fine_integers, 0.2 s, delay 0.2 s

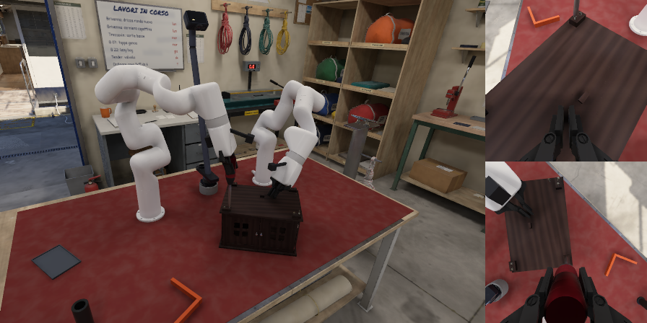R 418 -123 363, 22 22 -95, 70 -72 0, 36. L 437 78 204, 1 -60 -80, -100 0 -1, 7. Camera 1110 -556 762, -74 52 -42, 55 83 5
41762,-12312,36313,-27671,-11264,-4441,3634,43704,7805,20421,18566,-18572,6210,730

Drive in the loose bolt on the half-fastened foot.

41764,-12307,36333,-27676,-11245,-4416,2668,43419,7834,19229,18625,-18603,6111,859
